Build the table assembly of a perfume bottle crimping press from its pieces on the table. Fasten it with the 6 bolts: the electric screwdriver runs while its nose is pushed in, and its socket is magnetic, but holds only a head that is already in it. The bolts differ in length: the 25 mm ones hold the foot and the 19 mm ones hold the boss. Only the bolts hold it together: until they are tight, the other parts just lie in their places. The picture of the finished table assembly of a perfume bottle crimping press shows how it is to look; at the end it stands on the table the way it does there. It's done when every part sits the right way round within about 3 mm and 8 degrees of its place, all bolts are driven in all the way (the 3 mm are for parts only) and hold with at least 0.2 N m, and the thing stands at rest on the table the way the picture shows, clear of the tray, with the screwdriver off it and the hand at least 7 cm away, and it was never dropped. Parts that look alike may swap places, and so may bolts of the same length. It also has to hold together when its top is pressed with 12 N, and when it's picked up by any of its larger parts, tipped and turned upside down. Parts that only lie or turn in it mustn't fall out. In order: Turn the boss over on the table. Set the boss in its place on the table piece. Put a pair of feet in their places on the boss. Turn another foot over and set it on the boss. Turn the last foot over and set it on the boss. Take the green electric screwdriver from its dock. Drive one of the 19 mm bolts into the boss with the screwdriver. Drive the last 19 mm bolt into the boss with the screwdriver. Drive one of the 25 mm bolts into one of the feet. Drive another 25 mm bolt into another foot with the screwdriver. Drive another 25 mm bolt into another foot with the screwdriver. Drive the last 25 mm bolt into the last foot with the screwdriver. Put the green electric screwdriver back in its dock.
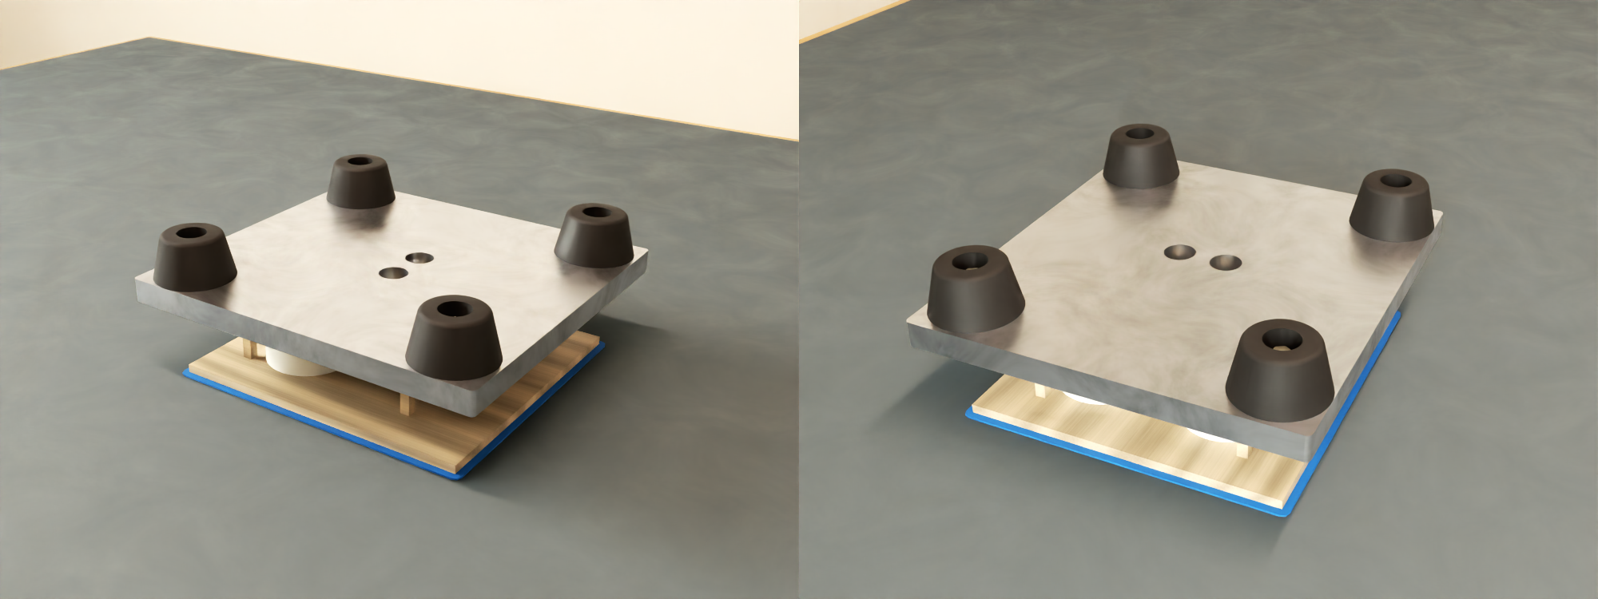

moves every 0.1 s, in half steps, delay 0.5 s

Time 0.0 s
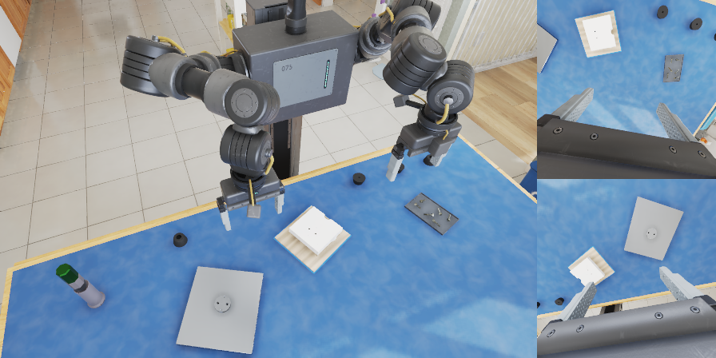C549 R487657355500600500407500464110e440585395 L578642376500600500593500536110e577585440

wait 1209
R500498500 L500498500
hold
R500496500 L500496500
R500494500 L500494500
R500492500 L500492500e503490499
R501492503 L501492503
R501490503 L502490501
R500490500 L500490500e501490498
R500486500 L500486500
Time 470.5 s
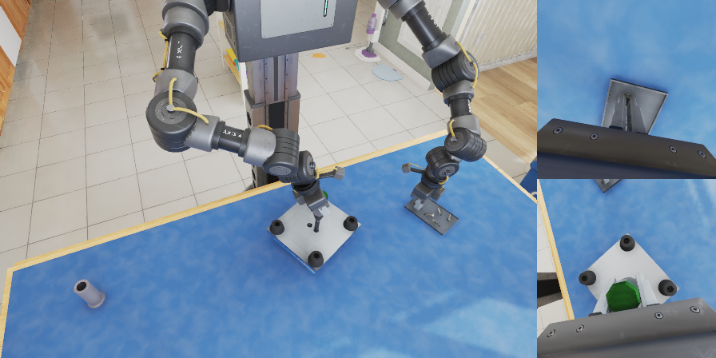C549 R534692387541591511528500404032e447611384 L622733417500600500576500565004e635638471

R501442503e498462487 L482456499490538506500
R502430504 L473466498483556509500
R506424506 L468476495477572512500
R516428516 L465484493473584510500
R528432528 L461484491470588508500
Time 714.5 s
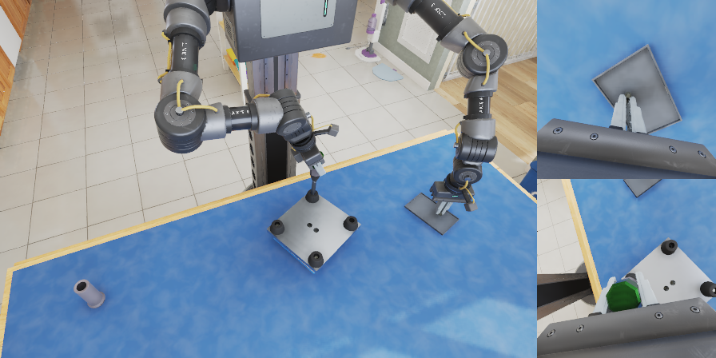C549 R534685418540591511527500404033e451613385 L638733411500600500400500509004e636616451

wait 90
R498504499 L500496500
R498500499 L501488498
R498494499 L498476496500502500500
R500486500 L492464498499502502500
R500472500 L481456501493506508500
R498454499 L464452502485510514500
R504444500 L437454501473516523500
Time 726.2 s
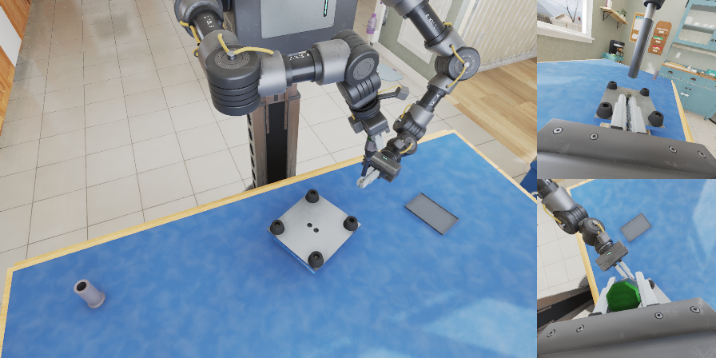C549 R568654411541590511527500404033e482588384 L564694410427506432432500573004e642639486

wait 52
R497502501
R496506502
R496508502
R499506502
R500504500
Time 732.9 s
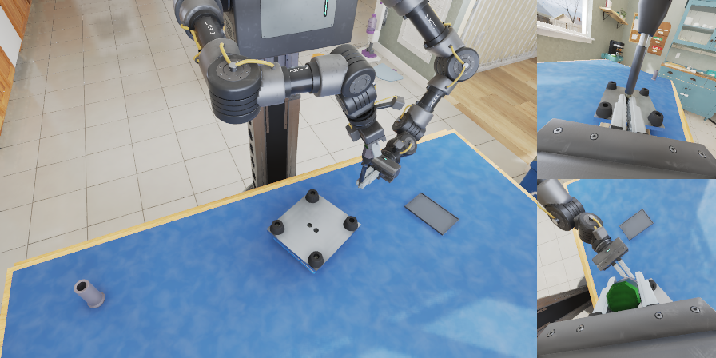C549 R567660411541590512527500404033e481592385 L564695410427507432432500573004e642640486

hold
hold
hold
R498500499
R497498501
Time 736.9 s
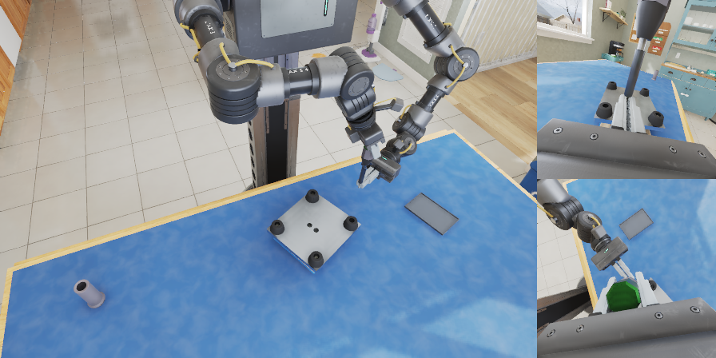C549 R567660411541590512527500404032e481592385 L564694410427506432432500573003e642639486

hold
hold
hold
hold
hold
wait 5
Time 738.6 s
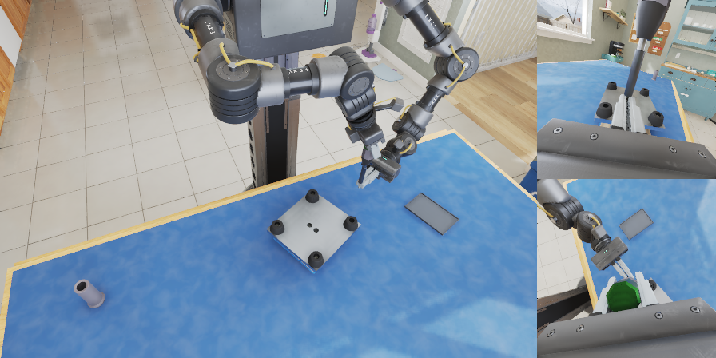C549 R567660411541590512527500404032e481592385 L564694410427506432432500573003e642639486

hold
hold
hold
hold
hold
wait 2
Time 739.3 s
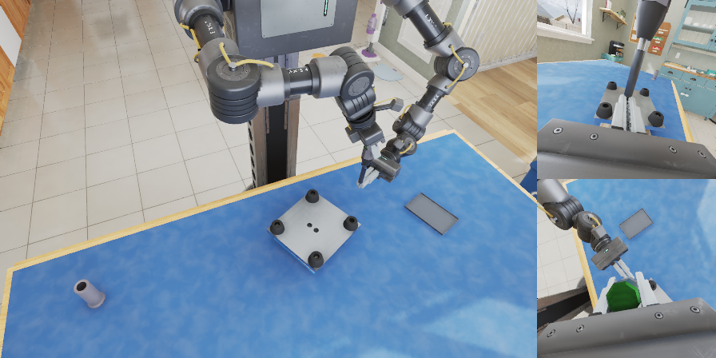C549 R567660411541590511527500404032e481592385 L564694410427506432432500573003e642639486

hold
hold
hold
hold
hold
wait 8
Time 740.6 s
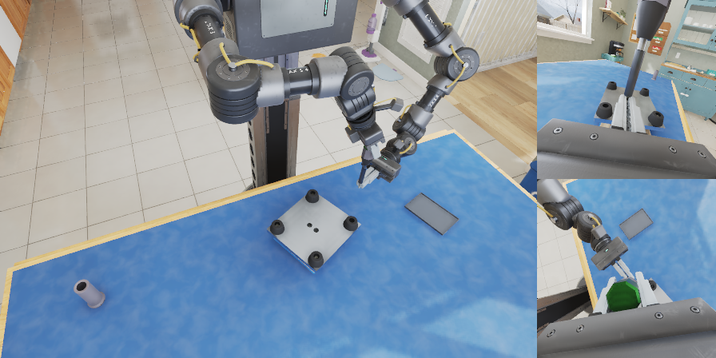C549 R567660411541590511527500404032e481592385 L564694410427506432432500573003e642639486

hold
L499500502500500500514
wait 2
R500498500500500500500
hold
L504498505
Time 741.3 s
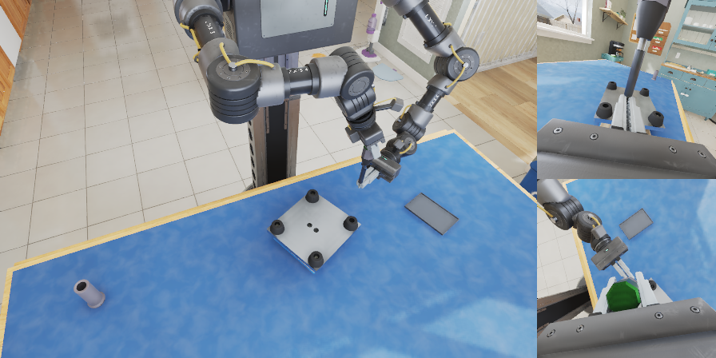C549 R567660411541590511527500404032e481592385 L564694410427506432432500573005e642639486

R499494502 L508498509
R498492499 L523494520
R498490496 L538490531500500500540
R495494485 L557484542500500500540
R490500473 L570480547500500500540e543462541
R484512452 L581472552500500500540
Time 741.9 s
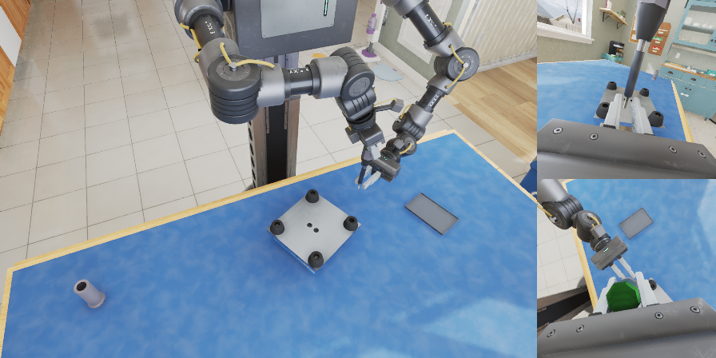C549 R567661411541591512527500404032e481592385 L564694411427506432432500573017e642639487

R481522433 L585462554499500502537
R479534428 L587458550
R480542435 L588458548
R484546456 L590458548
R489546475 L591460550
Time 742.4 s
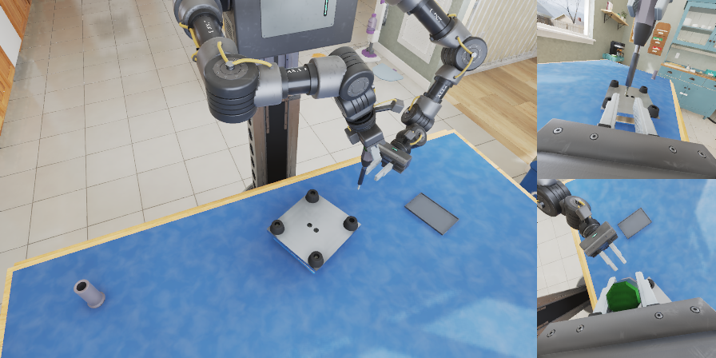C549 R566660407541591512528500404032e478592383 L577691420427507432432500573040e652631496

R495540488 L585464549
R499532497 L574470543e516458537
R501520498 L553478528
R500512500 L532484516
R500504500 L515492506
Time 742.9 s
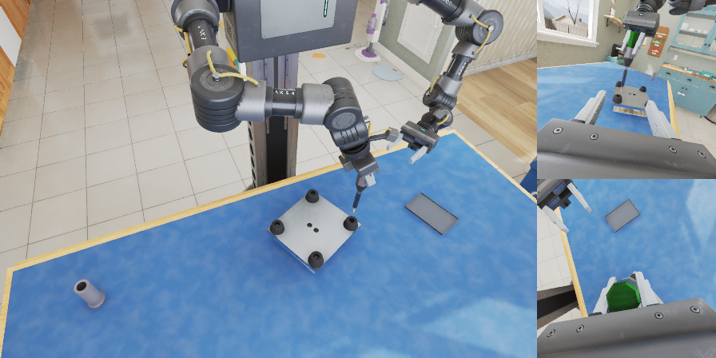C549 R561670392541590512528500404032e472597383 L600680432427506432431500573070e661617511

hold
hold
hold
hold
R498498499
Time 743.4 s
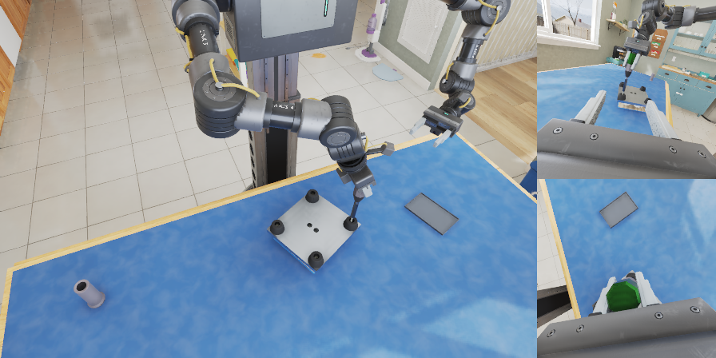C549 R561677391541591512527500404032e473601384 L615674440427506432432500573070e664610517

hold
hold
hold
hold
hold
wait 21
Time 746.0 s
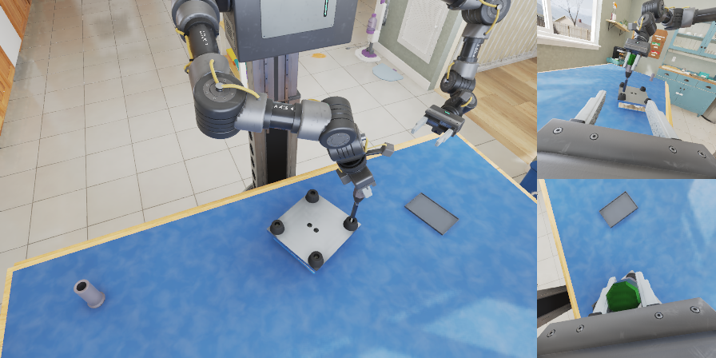C549 R561677391541591512527500404032e473601384 L615674440427506432432500573070e664610517

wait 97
R501498503
hold
R502500501
R502502501
R500504500
R500504500
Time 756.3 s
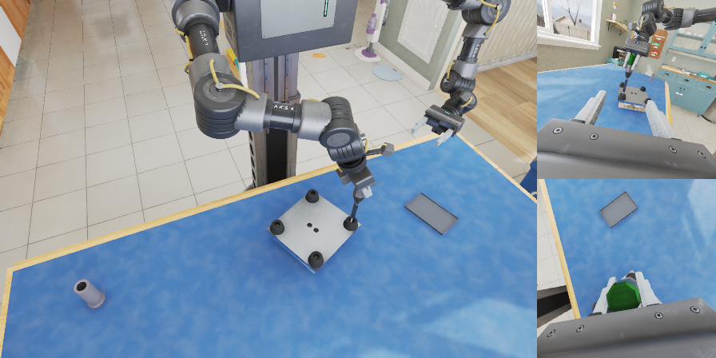C549 R561677391541591512527500404032e473601384 L615674440427506432432500573070e664610517

R498504499
R498504499
R498506499
R499508497
hold
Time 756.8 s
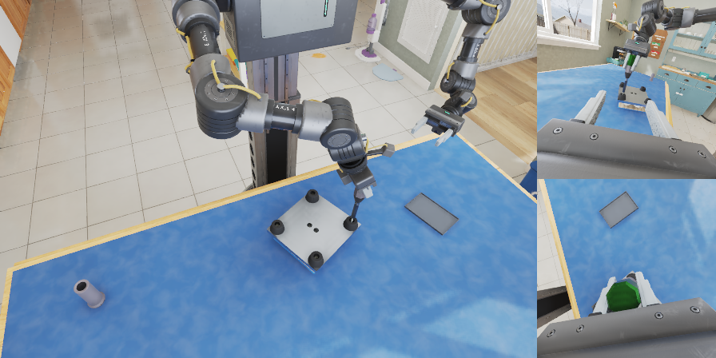C549 R561678391541591512527500404032e473602384 L615674440427506432432500573070e664610517

R500506500
hold
hold
hold
hold
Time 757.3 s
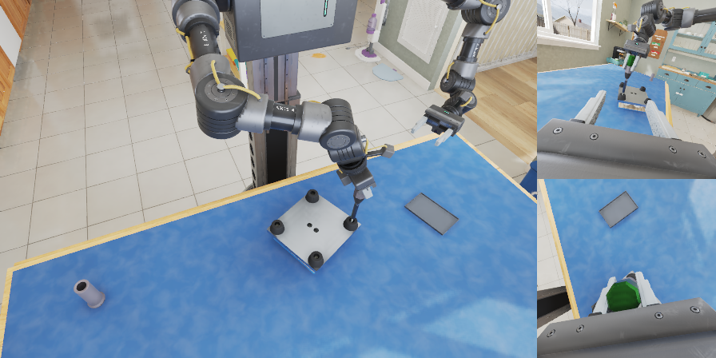C549 R561678391541590512527500404032e474602384 L615674440427506432432500573070e664610517

hold
hold
R498506499
hold
R498504499
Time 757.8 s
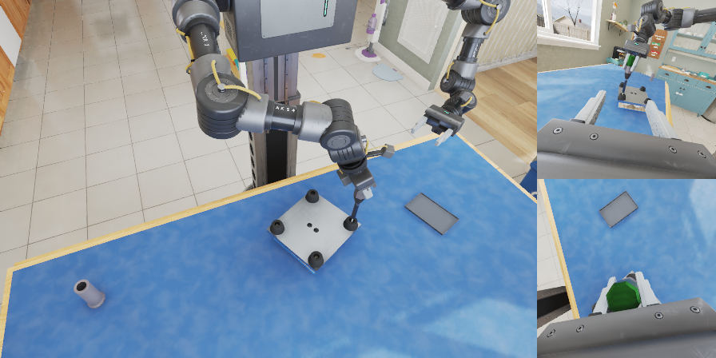C549 R562678391541590512527500404032e474602384 L615674440427506432432500573070e664610517

R498502499
R497500501
R497494501
R497492501
R498490499e502486497
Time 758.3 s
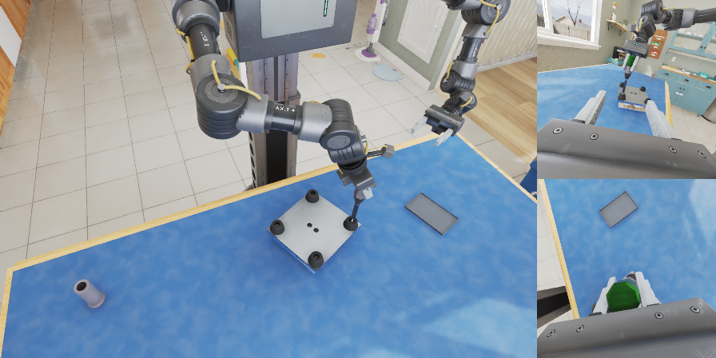C549 R562678391541590512528500404032e473602384 L615674440427506432432500573070e664610517

hold
hold
hold
hold
hold
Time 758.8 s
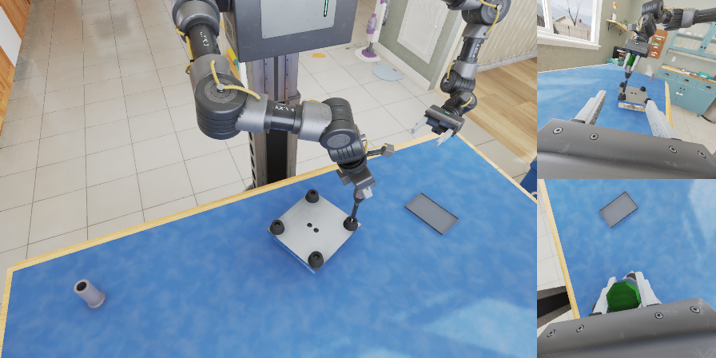C549 R561677391541591512527500404032e473601384 L615674440427506432432500573070e664610517

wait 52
R498498499
R500500500
R500502500
R500502500
R498502499
R498504499
R499504502
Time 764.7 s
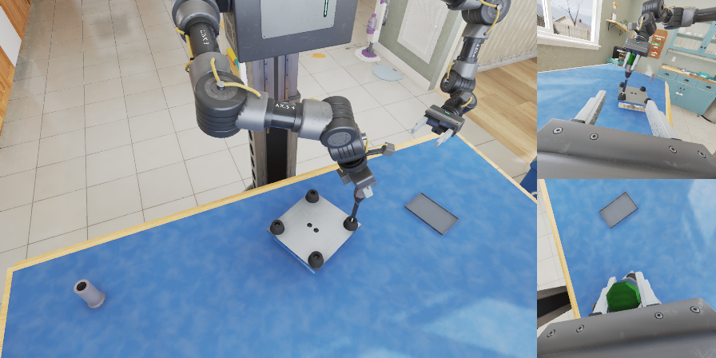C549 R561677391541591512527500404032e473600384 L615674440427506432432500573070e664610517

R499504502
R497506501
hold
R497506501
hold
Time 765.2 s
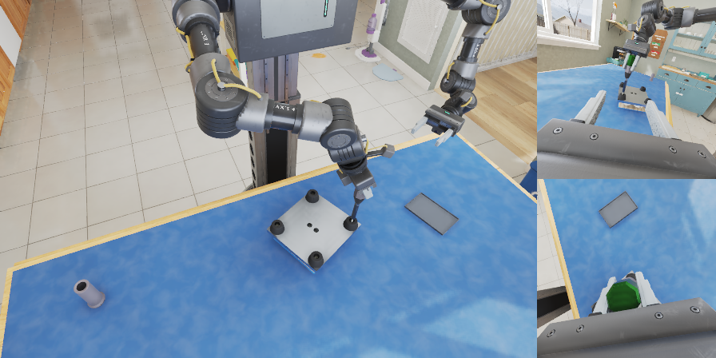C549 R561678391541590512527500404032e473601384 L615674440427506432432500573070e664610517

hold
hold
hold
hold
hold
hold
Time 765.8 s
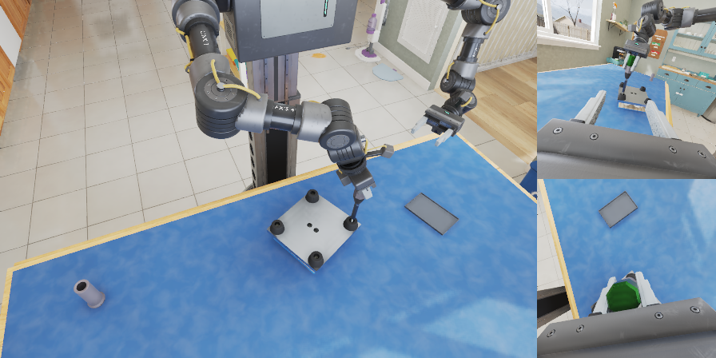C549 R561678391541590511527499404032e473601384 L615674440427506432432500573070e664610517

hold
hold
R498500499
R498498499
R500496500
R500492500
R499490502
R501490503
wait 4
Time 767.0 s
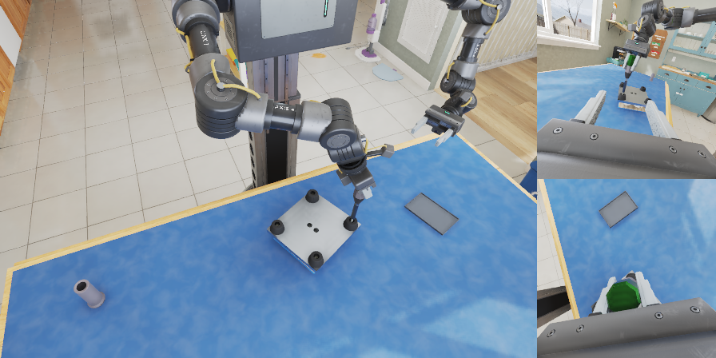C549 R561678391541591512527500404032e473600384 L615674440427506432432500573070e664610517

hold
hold
hold
hold
hold
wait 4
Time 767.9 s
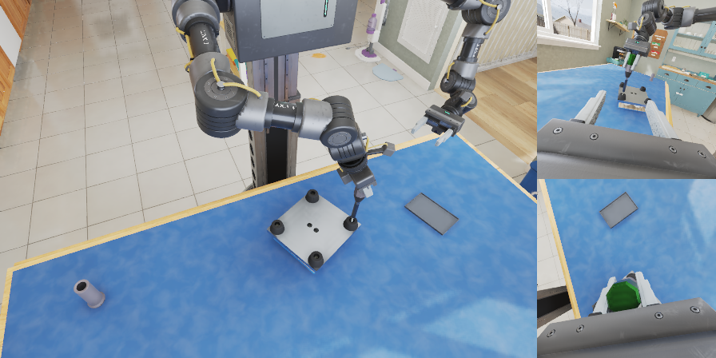C549 R561677391541591512527500404032e473600384 L615674440427506432432500573070e664610517

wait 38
R498498499
hold
R498500499
R498502499
R500504500
R499504502
R499504502
R497504501
R498504499
R498504499
R498502499
R501502498
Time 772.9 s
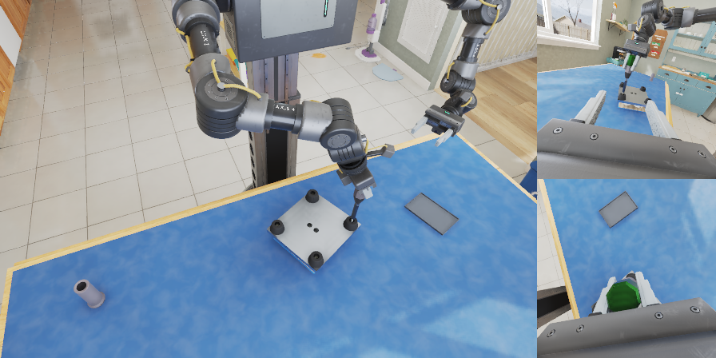C549 R561678391541591511527500404032e473601384 L615674440427506432432500573070e664610517

R503500499
R503500502
R501498503
hold
R496496502
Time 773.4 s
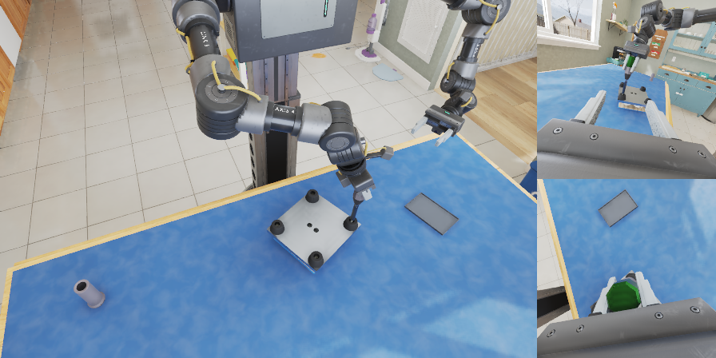C549 R561680391541591512527500404032e473602384 L615674440427506432432500573070e664610517

hold
R495498501
R496498500
R497498498
R499498497
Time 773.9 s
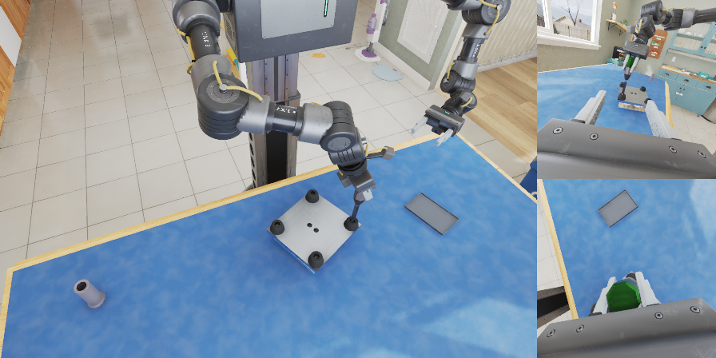C549 R562680391541591511527500404032e474602384 L615674440427506432432500573070e664610517

R501496498
R502494501
hold
hold
hold
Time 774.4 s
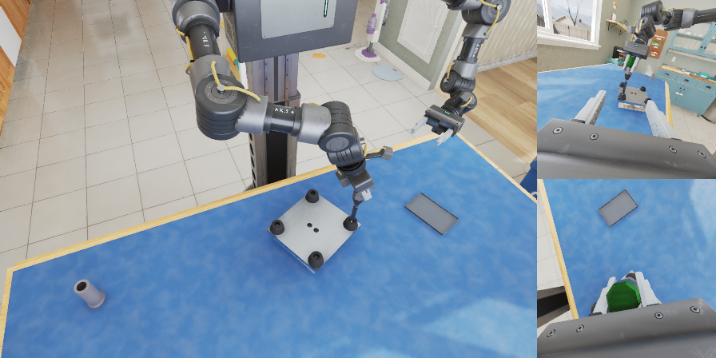C549 R561680391541590512527500404032e473602384 L615674440427506432432500573070e664610517

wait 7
R497500501
R497504501
R497508501
R497508501
R497510501
R498510499
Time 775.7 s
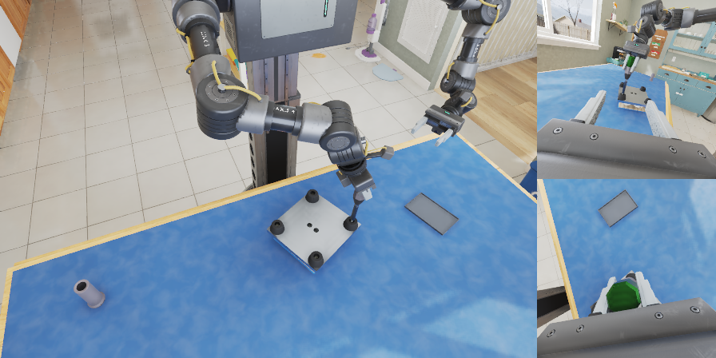C549 R561679391541591512527500404032e473602384 L615674440427506432432500573070e664610517

R500510500
R501508498
R500510500
R498510499
R500508500
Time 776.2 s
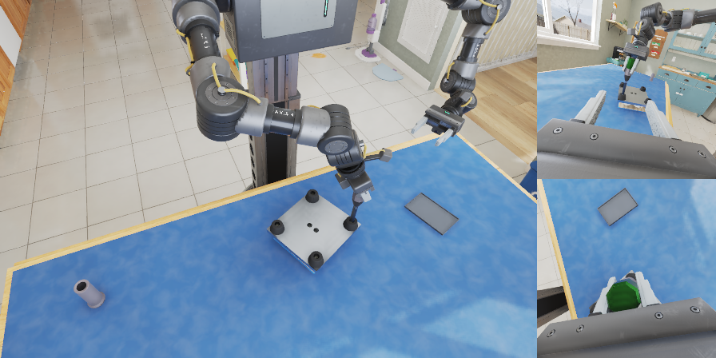C549 R561682391541591512527500404032e473604385 L615674440427506432432500573070e664610517

R501508503
hold
R500508504
R498508503
R496508500
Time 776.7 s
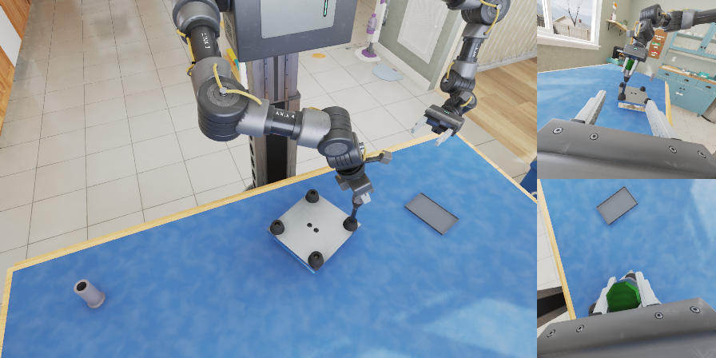C549 R561683391541591511527499404032e474604385 L615674440427506432432500573070e664610517

R497508498
hold
R499508497
R501510498
hold
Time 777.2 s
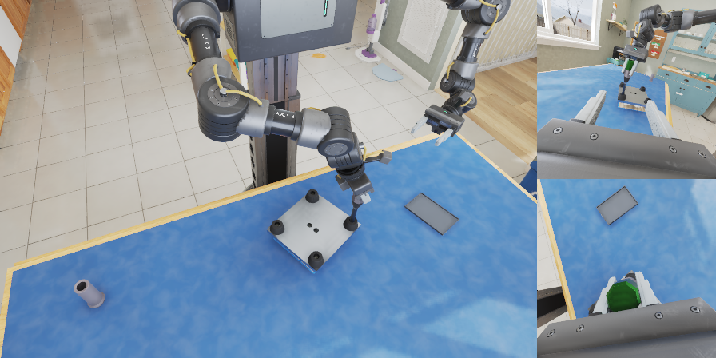C549 R561683391541590511527500404032e474605385 L615674440427506432432500573070e664610517

R499508502
hold
hold
hold
R497508501
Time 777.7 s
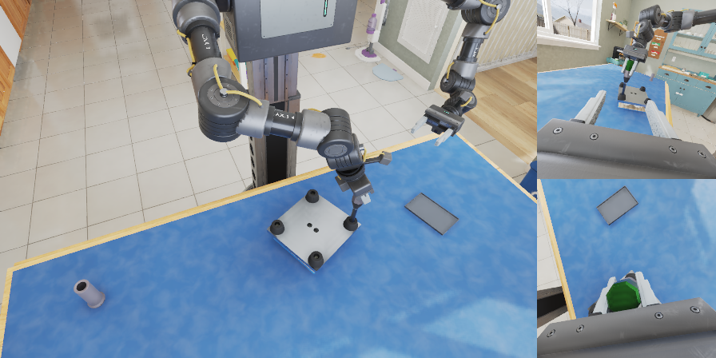C549 R561684391541591512527500404032e474605385 L615674440427506432432500573070e664610517

hold
hold
R498508499
R498510499
hold
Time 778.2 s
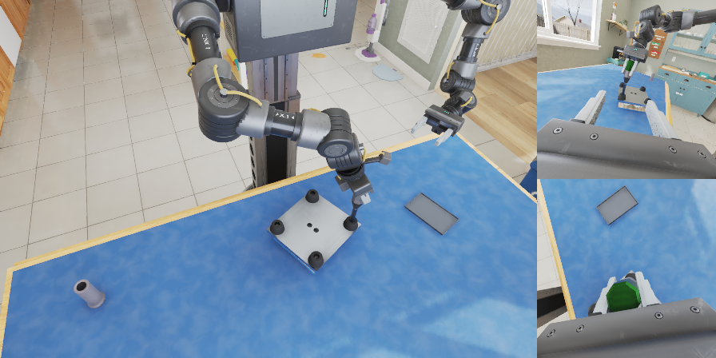C549 R561684391541591511527500404032e474605385 L615674440427506432432500573070e664610517

hold
hold
hold
R498508499
hold
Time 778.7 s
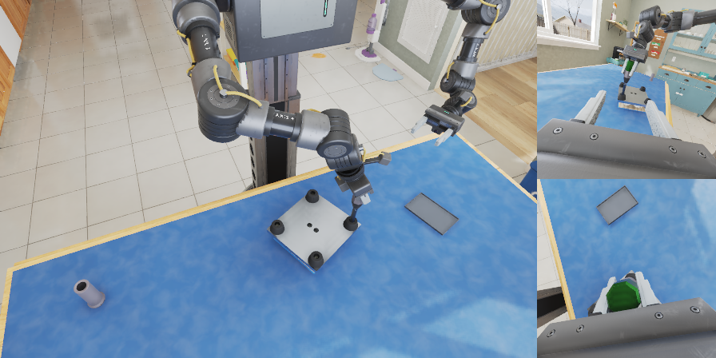C549 R561684391541590512527500404032e474605385 L615674440427506432432500573070e664610517

hold
R500510500
hold
R499510502
hold
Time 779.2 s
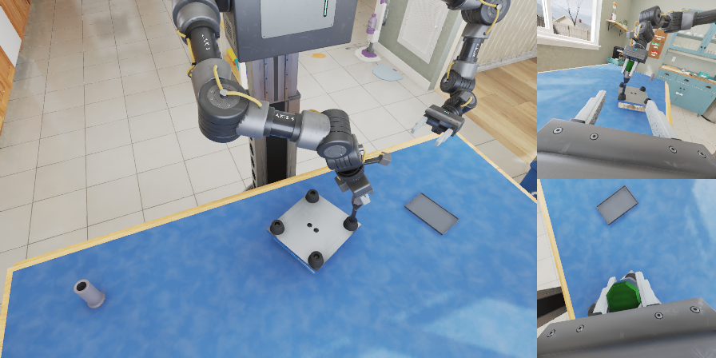C549 R561684391541590512527500404032e474605385 L615674440427506432432500573070e664610517

hold
hold
hold
hold
hold
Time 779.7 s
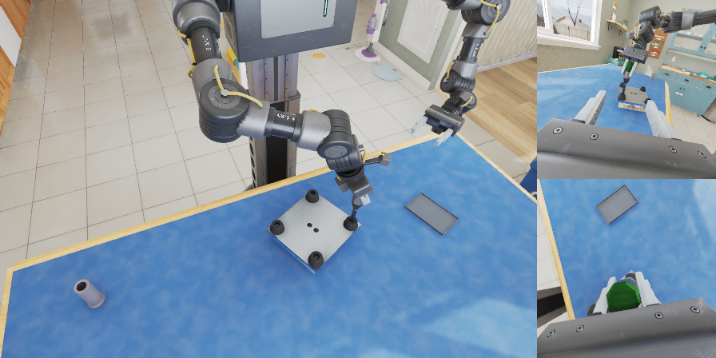C549 R561685391541591511527500404032e474606385 L615674440427506432432500573070e664610517

hold
hold
hold
hold
hold
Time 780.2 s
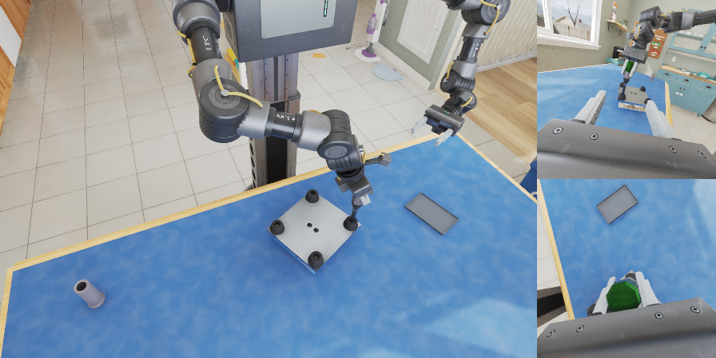C549 R561685391541591511528500404033e474606385 L615674440427506432432500573070e664610517

hold
hold
hold
hold
hold
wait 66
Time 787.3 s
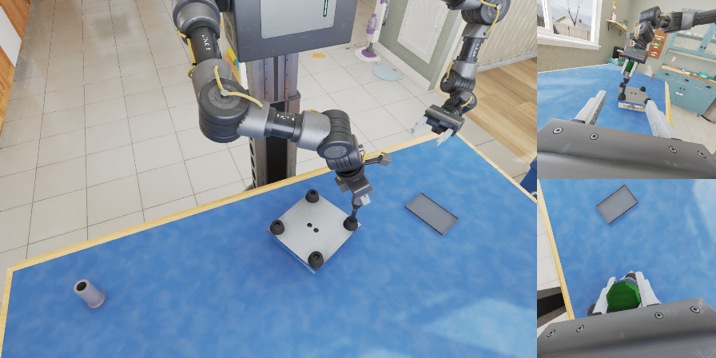C549 R561685391541591511527500404033e474606385 L615674440427506432432500573070e664610517

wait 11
R498504499
R498498499
R498488499
R497474501
R497456501
R489444498499502502500e491460488
R475446495499504502500
R457452487501508503500
R430468478501514503500
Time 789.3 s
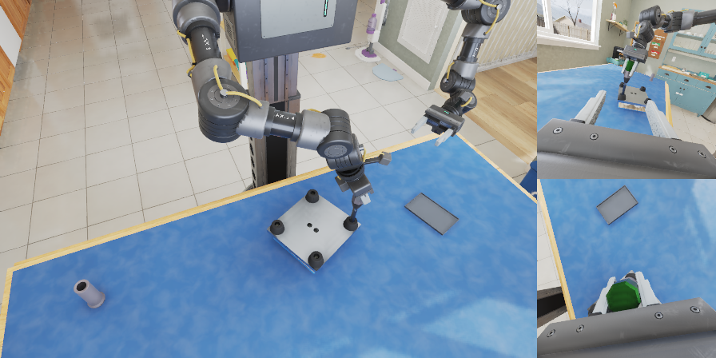C549 R561684391541590512527500404032e473605385 L615674440427506432432500573070e664610517

R409482473501518503500
R394490468502520504500e403490488
R388490465501522505500
R389492464500522504500
R390494466500522504500
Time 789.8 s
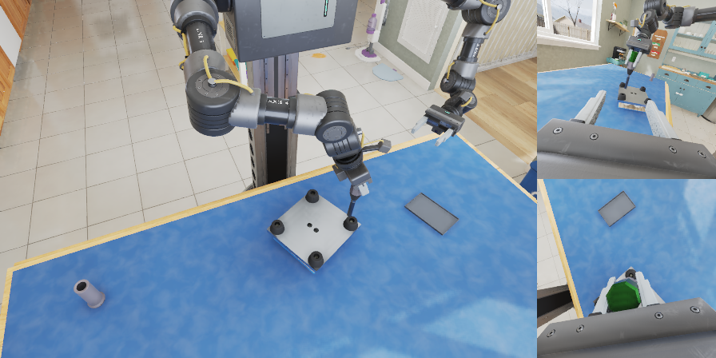C549 R555672389540591509523500403032e465597381 L615674440427506432432500573070e664610517

R392496467500522504500e402488510
R395496469500522504500
R395494467501522503500
R396492465501522503500
R392492463501524503500
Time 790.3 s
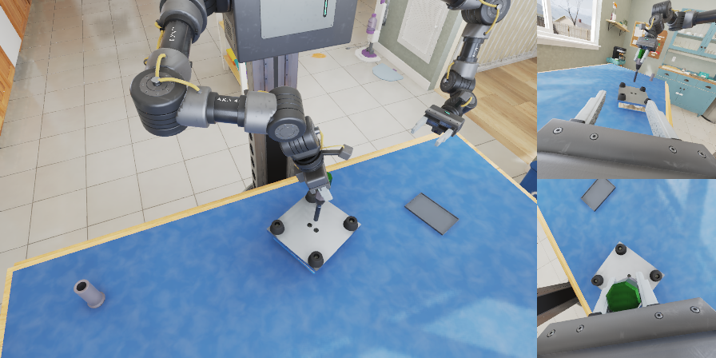C549 R525669380538593502503501400032e439595381 L615674440427506432432500573070e664610517

R389496464501524503500e411484534
R392498467499522502500
R395498469499522502500
R392496467499524502500
R390494466499524502500
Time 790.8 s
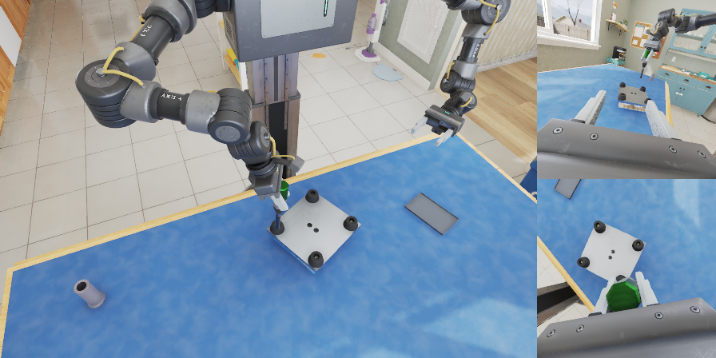C549 R501668373535593495485501401032e415592387 L615674440427506432432500573070e664610517

R389494468499522502500
R393496470497522501500
R394498468497522501500
R395500467497524501500e448486546
R392498467498524499500
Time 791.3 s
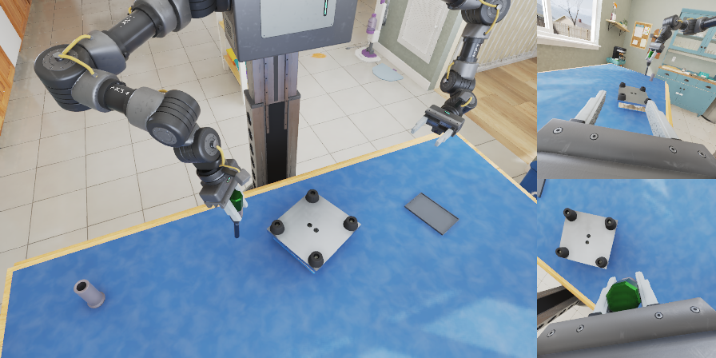C549 R473668365532594488465500406032e394589398 L615674440427506432432500573070e664610517

R389494468498524499500
R390490466498522499500
R390494466498522499500
R390494466498522499500e474488533
R392496467497524498500
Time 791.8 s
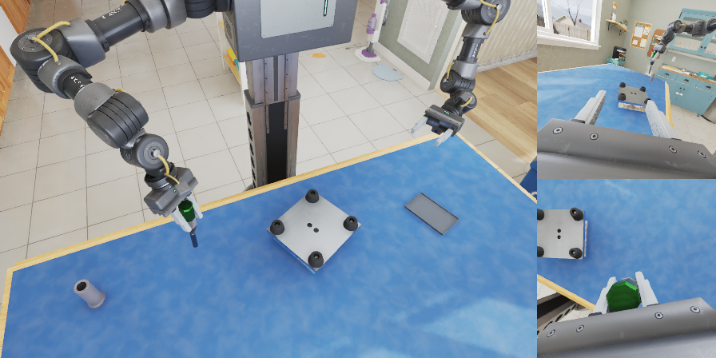C549 R445668357529594480447499415032e380587411 L615674440427506432432500573070e664610518

R392494467497524498500
R394492468497522498500
R393490466497522498500
R391494465497524498500
R391496465497524498500
